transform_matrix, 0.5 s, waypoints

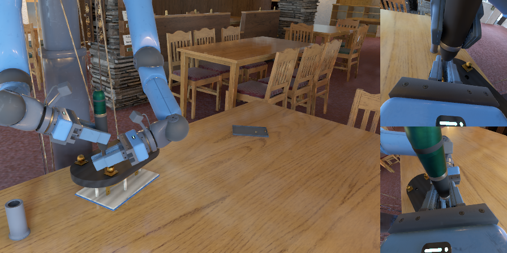R 528 -110 217, 11 89 -45, 99 -14 -4, 29. L 521 -123 140, -21 -93 -31, -98 21 4, 14. Base. Camera 1291 -403 573, -74 55 -38, 58 81 3
right matrix: 0.103 0.989 0.108 0.528 0.437 -0.143 0.888 -0.110 0.893 -0.044 -0.447 0.217; gripper: 0.029
left matrix: -0.027 -0.976 -0.214 0.521 -0.308 0.212 -0.928 -0.123 0.951 0.041 -0.306 0.140; gripper: 0.014
base: 0.000 0.000 0.000

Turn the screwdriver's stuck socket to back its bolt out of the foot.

right matrix: 0.095 0.989 0.110 0.527 0.448 -0.141 0.883 -0.110 0.889 -0.035 -0.457 0.217; gripper: 0.000
left matrix: -0.034 -0.978 -0.206 0.519 -0.305 0.206 -0.930 -0.127 0.952 0.031 -0.305 0.139; gripper: 0.000
